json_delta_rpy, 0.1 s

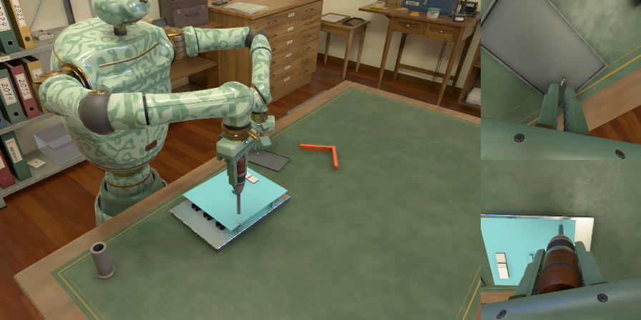R 616 -152 210, 1 0 -100, 0 -100 0, 38. L 461 241 33, -1 0 -100, -87 -50 1, 9. Base. Camera 1011 -790 775, -43 70 -57, 86 52 -1

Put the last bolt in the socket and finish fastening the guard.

{"right": {"grip": 0.25}, "left": {"position": {"x": -0.1, "y": -0.6, "z": -2.7}}}
